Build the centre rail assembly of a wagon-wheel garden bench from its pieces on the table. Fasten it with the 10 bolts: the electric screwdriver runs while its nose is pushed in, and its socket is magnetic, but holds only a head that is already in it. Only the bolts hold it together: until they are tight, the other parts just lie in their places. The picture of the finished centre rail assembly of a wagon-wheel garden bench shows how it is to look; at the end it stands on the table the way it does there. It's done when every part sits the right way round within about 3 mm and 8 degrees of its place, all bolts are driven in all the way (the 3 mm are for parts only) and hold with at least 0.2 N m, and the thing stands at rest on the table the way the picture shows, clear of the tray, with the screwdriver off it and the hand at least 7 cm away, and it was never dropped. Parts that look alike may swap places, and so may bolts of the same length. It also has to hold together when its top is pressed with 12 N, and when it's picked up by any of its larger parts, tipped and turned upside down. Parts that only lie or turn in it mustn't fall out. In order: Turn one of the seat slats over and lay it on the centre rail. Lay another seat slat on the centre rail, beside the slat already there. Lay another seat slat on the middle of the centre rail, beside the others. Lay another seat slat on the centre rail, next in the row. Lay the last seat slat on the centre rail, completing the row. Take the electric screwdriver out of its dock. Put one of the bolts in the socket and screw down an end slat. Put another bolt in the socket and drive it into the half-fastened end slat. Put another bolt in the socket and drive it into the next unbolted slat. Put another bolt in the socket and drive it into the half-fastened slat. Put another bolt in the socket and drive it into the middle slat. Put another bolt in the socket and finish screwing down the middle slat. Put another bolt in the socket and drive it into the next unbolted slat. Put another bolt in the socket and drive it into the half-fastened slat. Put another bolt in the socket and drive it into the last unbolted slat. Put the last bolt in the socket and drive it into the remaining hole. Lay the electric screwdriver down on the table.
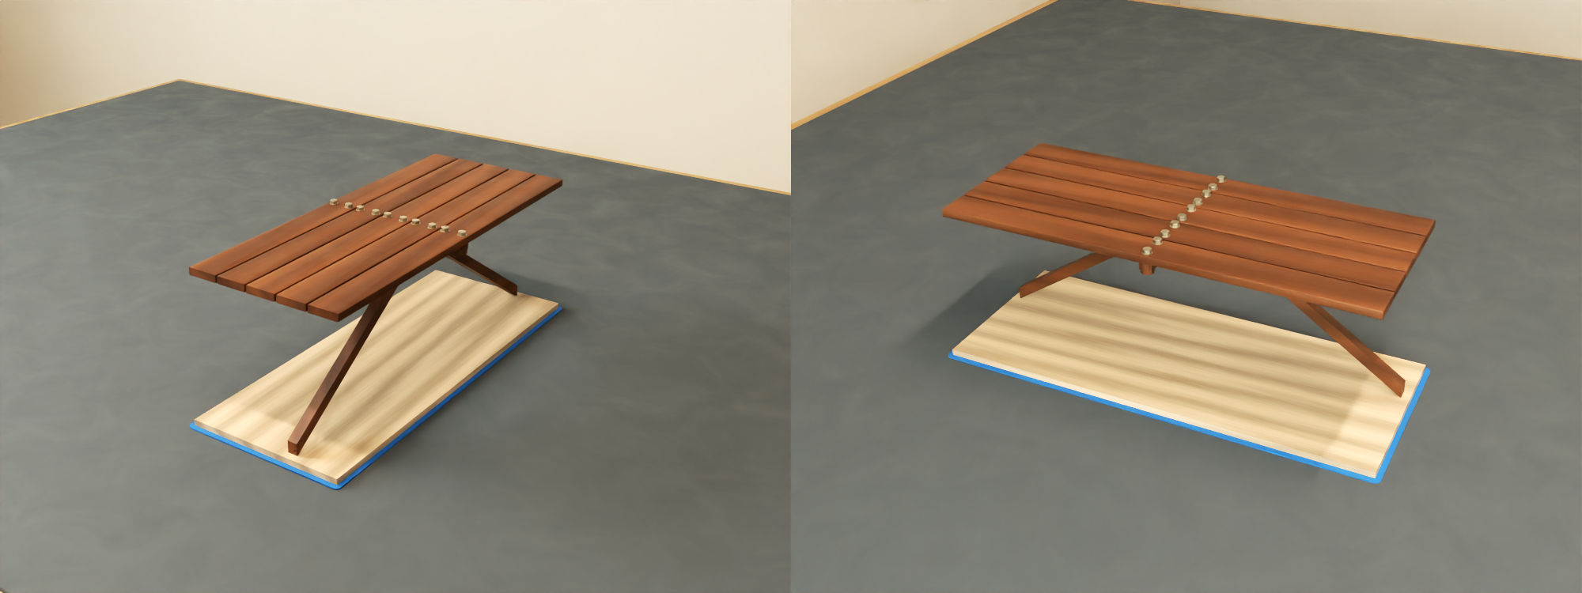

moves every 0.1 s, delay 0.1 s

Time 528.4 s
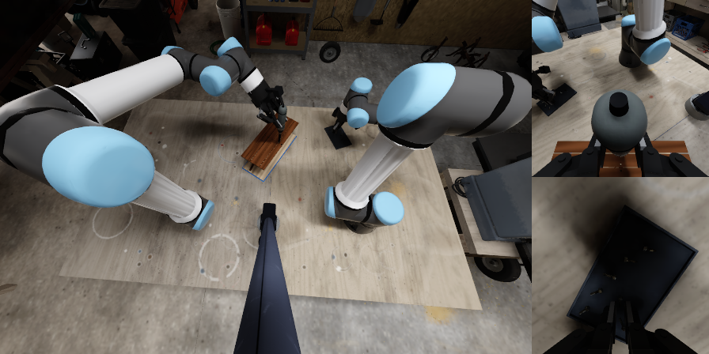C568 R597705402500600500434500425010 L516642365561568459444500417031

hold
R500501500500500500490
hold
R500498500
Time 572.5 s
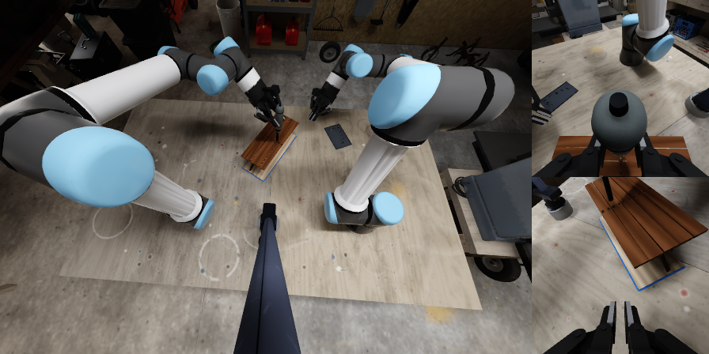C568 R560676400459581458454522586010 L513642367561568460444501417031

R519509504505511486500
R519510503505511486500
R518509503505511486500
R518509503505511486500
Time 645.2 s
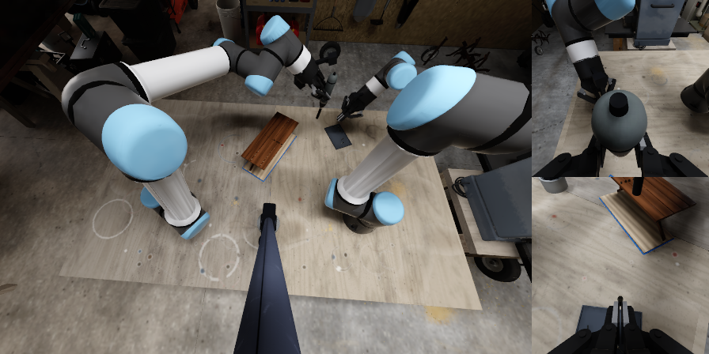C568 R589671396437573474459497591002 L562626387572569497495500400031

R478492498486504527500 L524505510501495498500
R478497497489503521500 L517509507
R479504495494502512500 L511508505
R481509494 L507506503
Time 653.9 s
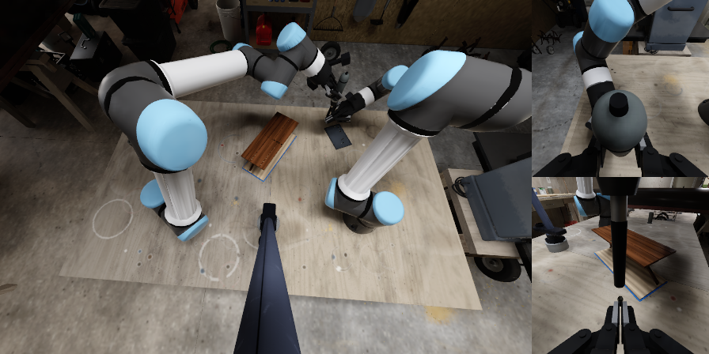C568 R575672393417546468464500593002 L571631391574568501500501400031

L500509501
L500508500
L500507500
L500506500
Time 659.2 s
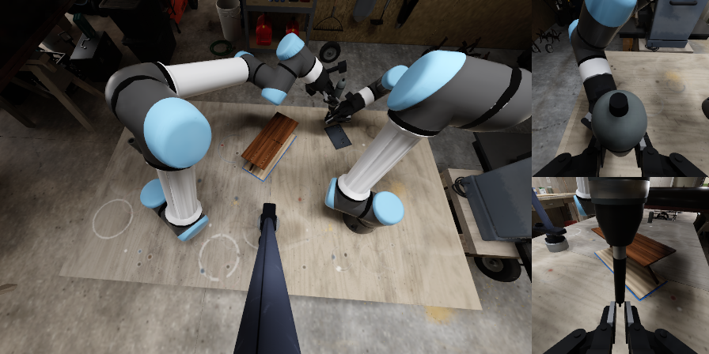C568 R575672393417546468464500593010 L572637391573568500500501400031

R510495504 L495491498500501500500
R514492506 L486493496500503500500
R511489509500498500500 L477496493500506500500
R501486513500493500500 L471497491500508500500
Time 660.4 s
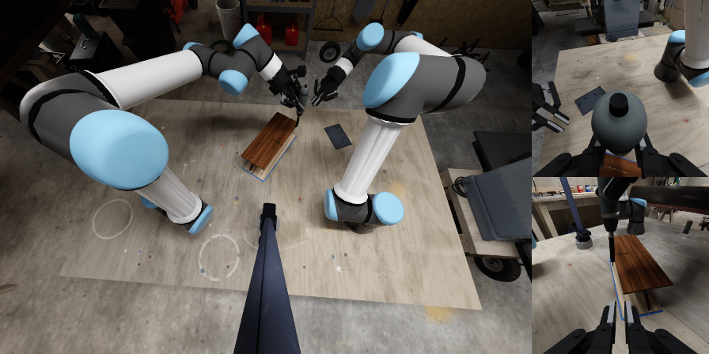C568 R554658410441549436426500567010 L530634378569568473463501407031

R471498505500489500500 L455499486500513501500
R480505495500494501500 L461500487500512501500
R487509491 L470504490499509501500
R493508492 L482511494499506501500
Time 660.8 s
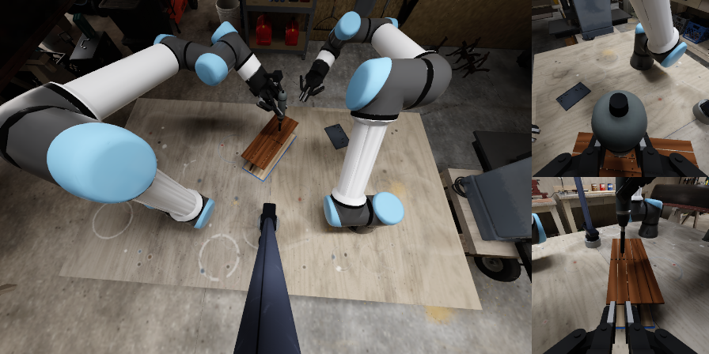C568 R543658412451550428417500556010 L514634373564568464449502414031

R496505495 L491514498
L497512499
L499508500
R500499500
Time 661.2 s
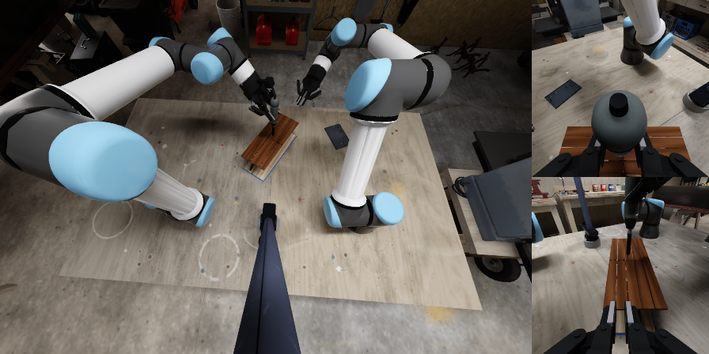C568 R541660409451549428417499556010 L509639372561568460444501417031

L500500500
hold
L500500500500501500500
hold
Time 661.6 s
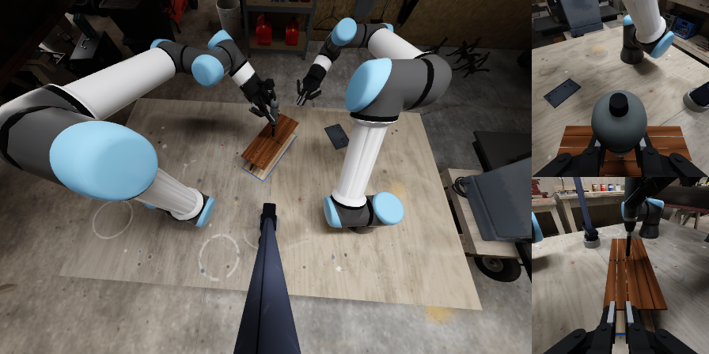C568 R541660409451549428418499557010 L509640372561568460444501417031

hold
hold
hold
hold
hold
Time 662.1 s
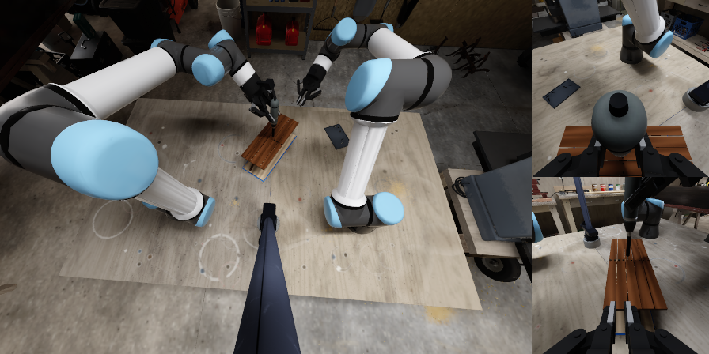C568 R541660409451549428418499557010 L509640372561568459444501417031

hold
hold
hold
hold
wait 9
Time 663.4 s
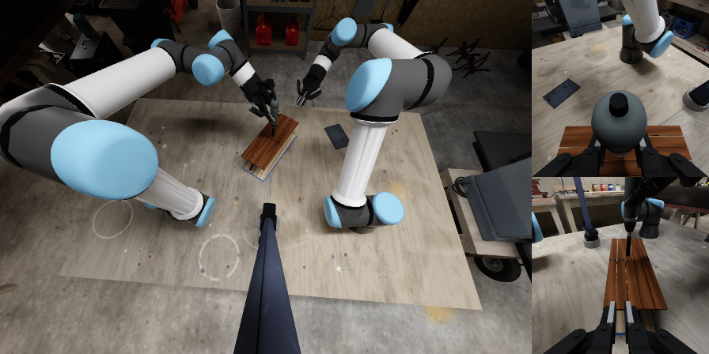C568 R541660409451549428418499557010 L509640372561568459444501417031

hold
hold
hold
hold
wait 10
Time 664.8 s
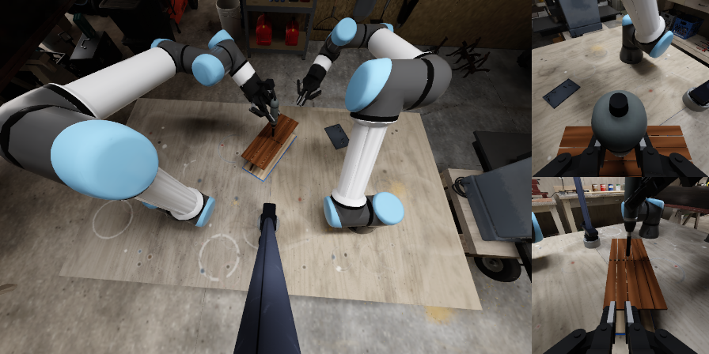C568 R541660409451549428418499557010 L509640372561568459444501417031

hold
hold
hold
hold
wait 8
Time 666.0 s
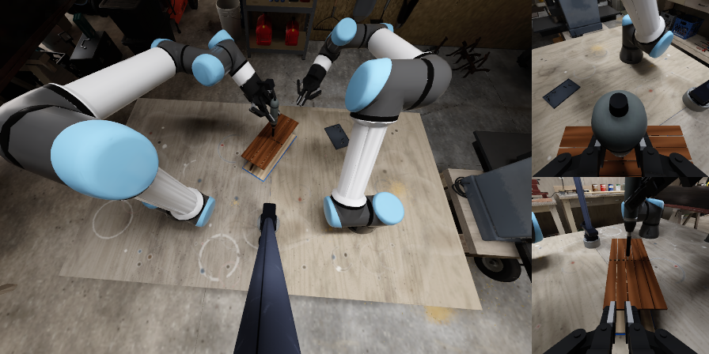C568 R541660409451549428418499557010 L509640372561568459444501417031

hold
hold
hold
hold
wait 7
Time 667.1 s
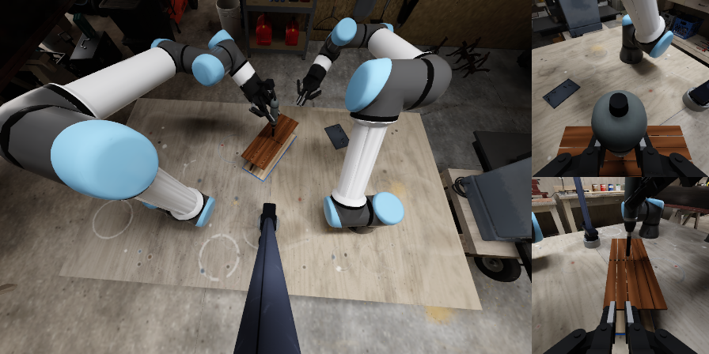C568 R541660409451549428418499557010 L509640372561568459444501417031

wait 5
R498502498 L499501499
R496505495 L498503496
R493509490 L498503496
R490512485 L499502499
R488514482 L500502500
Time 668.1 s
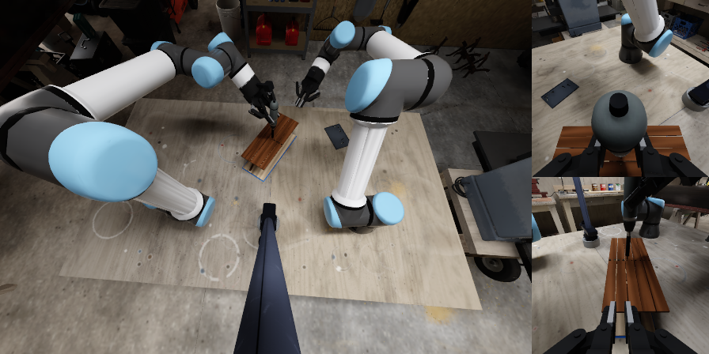C568 R539663406451549428418499557010 L508641371561568459444501417031

R486515479 L500502500
R486515479 L500502500
R487515481
R490514484500500499500 L500501500
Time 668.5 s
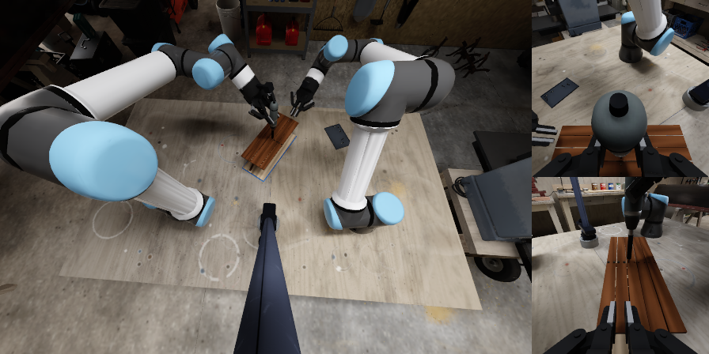C568 R534669398451549428417499556010 L508642371561568459444501417031

R493511488
R496509493
R497506496
R499505499
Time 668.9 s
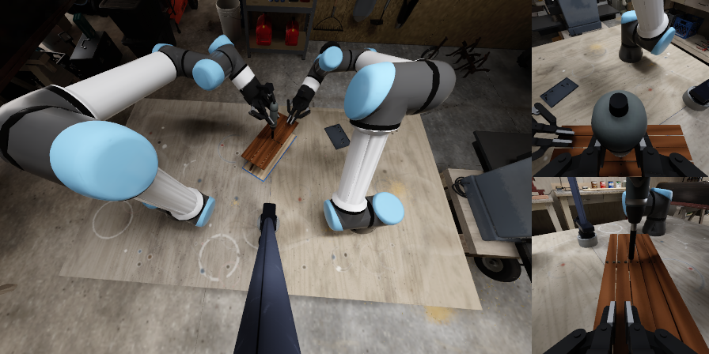C568 R530674393451549428417500556010 L508643371561568459444501417031

R500504500
R500503500
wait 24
L500500500
L500502500
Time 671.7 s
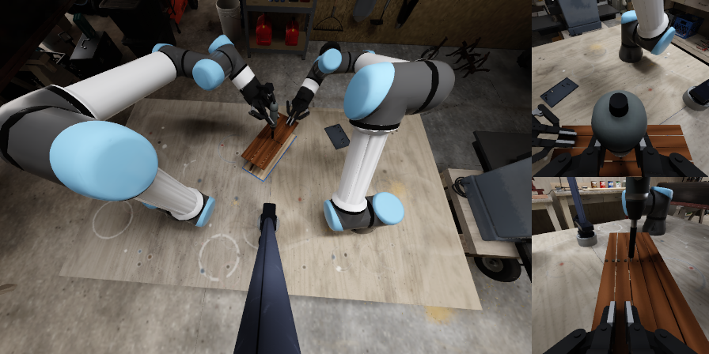C568 R530675393451549428417500556010 L508643371561568459444501417031

L500503500
L500504500
L500503501
L500503500
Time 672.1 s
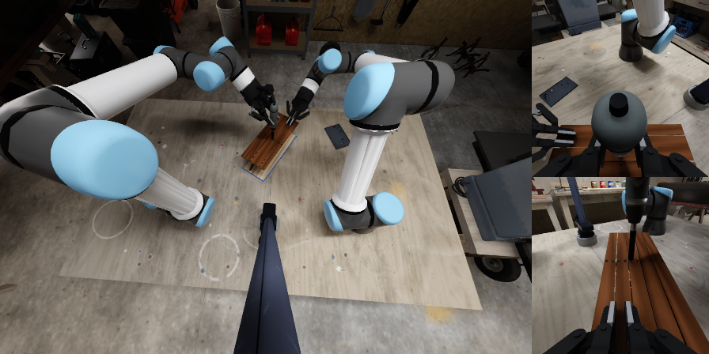C568 R530675393451549428417500556010 L508644371561568459444501417031

L500504500
hold
hold
hold
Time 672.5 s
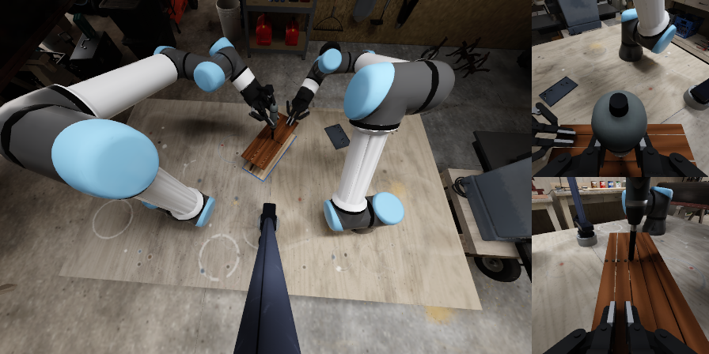C568 R530675393451549428417500556010 L508645371561568459444501417031

L500503500
hold
L500503500
hold
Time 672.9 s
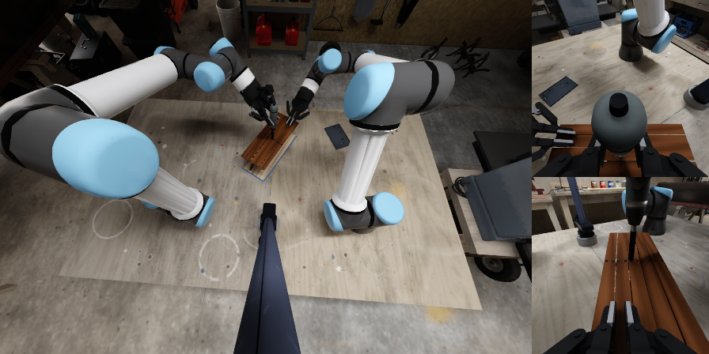C568 R530675393451549428417500556010 L508645371561568459444501417031

L500503500
hold
L500503500
hold
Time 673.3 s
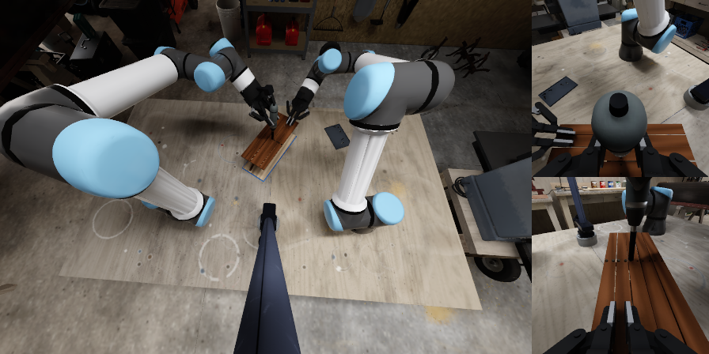C568 R530675393451549428417500556010 L508645371561568459444501417031

L500503499
hold
L500503500
hold
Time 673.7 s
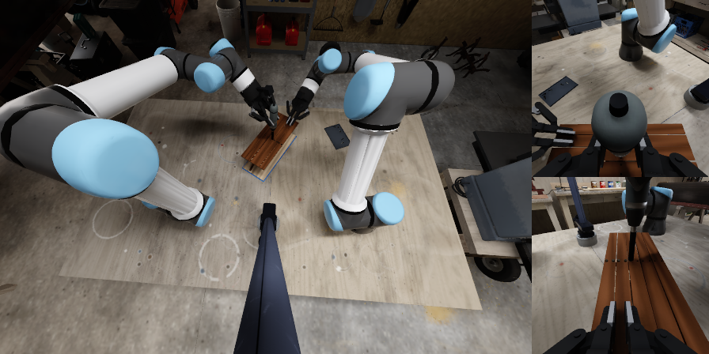C568 R530675393451549428417500556010 L508645371561568459444501417031

L500503500
hold
L500503499
hold
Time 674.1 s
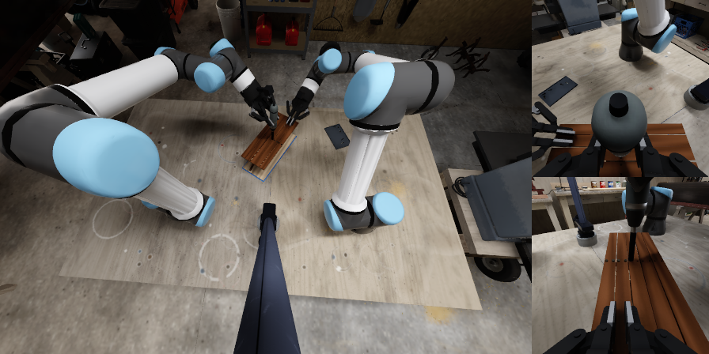C568 R530675393451549428417500556010 L508646371561568459444501417031

L500503500
hold
hold
L500503499
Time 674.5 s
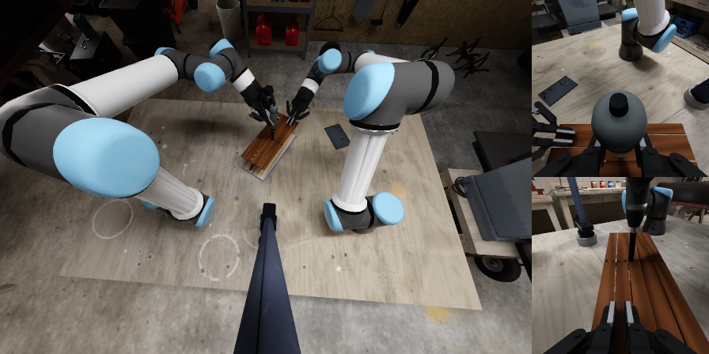C568 R530675393451549428417500556010 L508646371561568459444500417031

hold
hold
L500503500
hold
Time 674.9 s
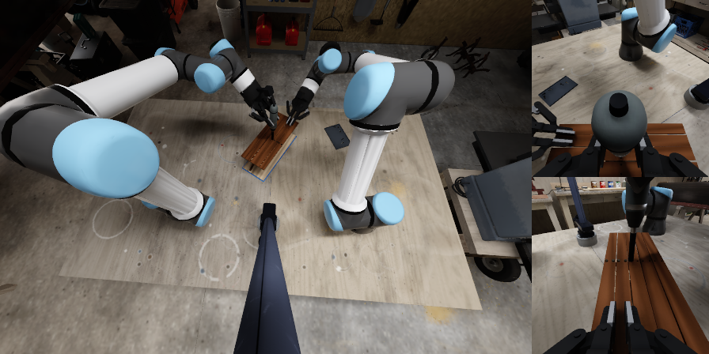C568 R530675393451549428417500556010 L508646371561568459444501417031

hold
L500503500
hold
hold
